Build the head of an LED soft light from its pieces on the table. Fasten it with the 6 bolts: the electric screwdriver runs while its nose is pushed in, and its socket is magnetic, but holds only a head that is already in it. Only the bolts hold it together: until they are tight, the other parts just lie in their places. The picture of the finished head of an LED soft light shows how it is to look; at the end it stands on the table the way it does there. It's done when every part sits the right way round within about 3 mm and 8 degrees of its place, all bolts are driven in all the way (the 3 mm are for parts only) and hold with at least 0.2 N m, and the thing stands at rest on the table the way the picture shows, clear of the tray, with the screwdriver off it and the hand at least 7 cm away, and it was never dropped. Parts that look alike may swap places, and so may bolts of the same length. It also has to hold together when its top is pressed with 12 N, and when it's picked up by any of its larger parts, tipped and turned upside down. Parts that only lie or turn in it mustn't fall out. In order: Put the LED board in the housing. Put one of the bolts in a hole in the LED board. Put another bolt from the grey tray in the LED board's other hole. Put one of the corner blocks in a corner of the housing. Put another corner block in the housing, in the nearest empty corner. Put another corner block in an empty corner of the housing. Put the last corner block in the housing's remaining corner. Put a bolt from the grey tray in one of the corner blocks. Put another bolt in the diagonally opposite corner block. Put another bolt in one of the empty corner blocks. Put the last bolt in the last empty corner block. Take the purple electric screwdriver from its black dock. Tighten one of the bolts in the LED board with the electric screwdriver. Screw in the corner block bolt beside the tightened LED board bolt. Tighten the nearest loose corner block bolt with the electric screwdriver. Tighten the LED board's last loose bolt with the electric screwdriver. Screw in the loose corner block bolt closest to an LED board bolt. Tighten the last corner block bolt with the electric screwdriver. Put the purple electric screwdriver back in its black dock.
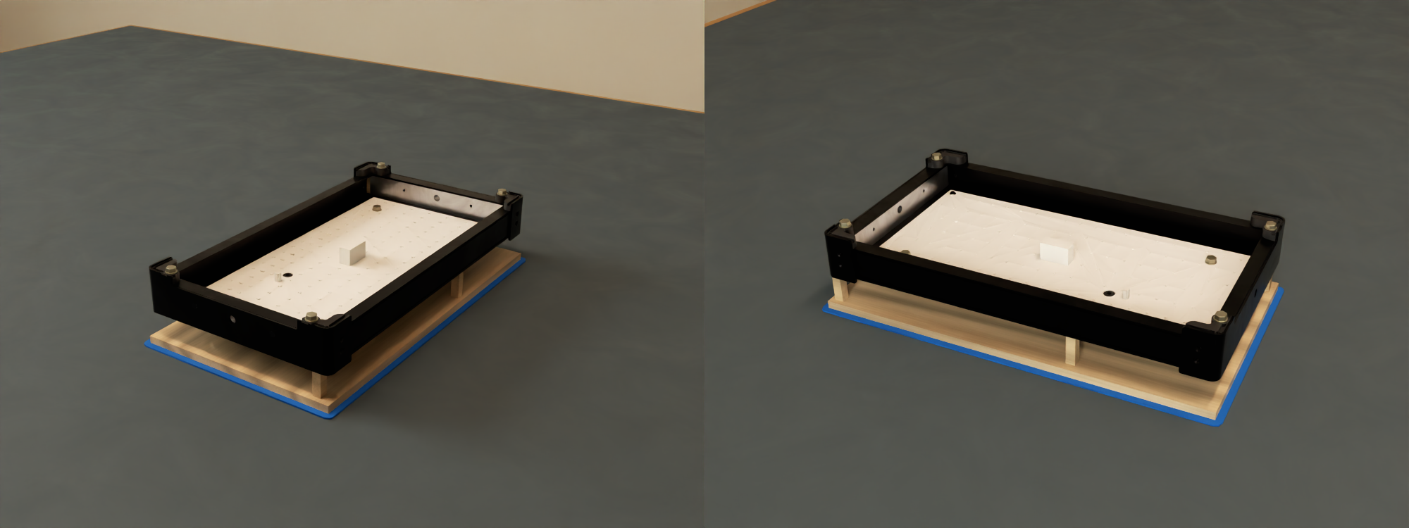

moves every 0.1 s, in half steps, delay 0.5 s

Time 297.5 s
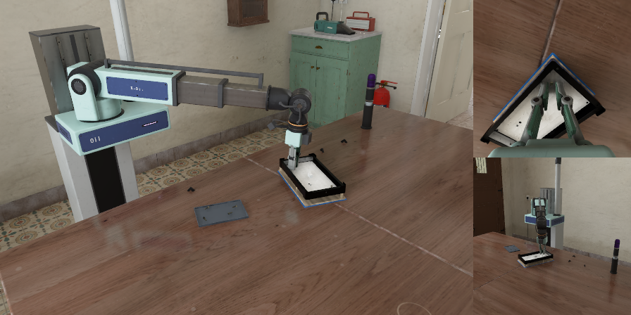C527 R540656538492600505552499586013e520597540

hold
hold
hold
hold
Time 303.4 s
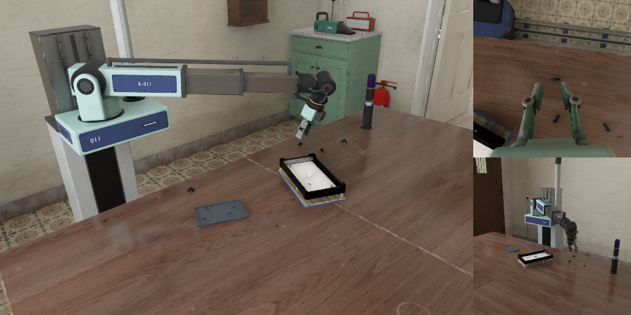C527 R557654596473593525568500573033e548598581

hold
R500500500
hold
hold
hold
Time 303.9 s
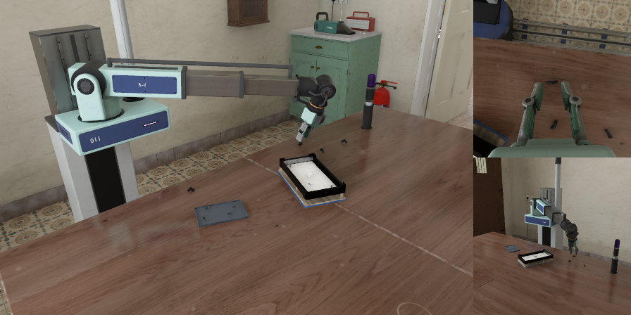C527 R557656597473593526569500573033e548600581

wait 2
R502502499494500492483
R506508495477500476500
R511516490463500460467
R510522489459500456500
R505524491467498463500
R499520498480500476500
R494512505490500489500
R493504508
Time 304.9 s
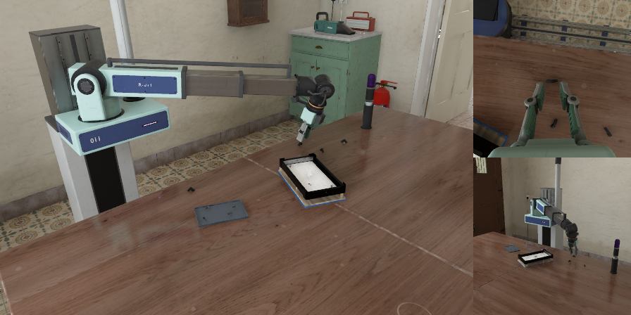C527 R558657596483597516569500573000e542599585

R491500509
R494500510
R495500509500500500515
R495500509
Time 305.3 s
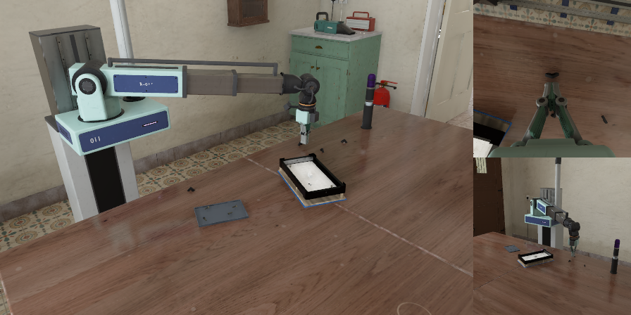C527 R559660595500600501568500573000e533601592

R495500507500500500536
R493500503
R496500502
hold
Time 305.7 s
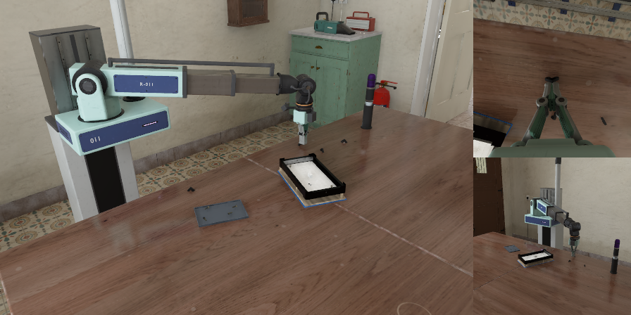C527 R557661597500600500568500573000e532601593

hold
hold
hold
hold
